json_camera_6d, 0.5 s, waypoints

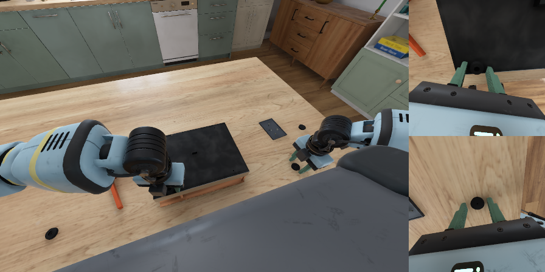R 365 113 581, 0 60 80, 32 75 -57, 46. L -105 153 439, 0 60 80, 100 2 -2, 43. Base. Head -18 53. Camera 552, 0 -60 -80
{"right": {"position": [0.365, 0.113, 0.581], "rotation": [0.948, -0.257, 0.189, 0.318, 0.755, -0.573], "gripper": 0.046}, "left": {"position": [-0.105, 0.153, 0.439], "rotation": [0.028, -0.800, 0.600, 1.000, 0.021, -0.020], "gripper": 0.043}, "base": [0.000, 0.000, 0.000], "head": [-0.321, 0.924]}

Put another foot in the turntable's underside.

{"right": {"position": [0.365, 0.119, 0.586], "rotation": [0.948, -0.256, 0.188, 0.317, 0.756, -0.572], "gripper": 0.043}, "left": {"position": [-0.106, 0.154, 0.439], "rotation": [0.028, -0.798, 0.602, 1.000, 0.020, -0.019], "gripper": 0.043}, "base": [0.000, 0.000, 0.000], "head": [-0.318, 0.925]}
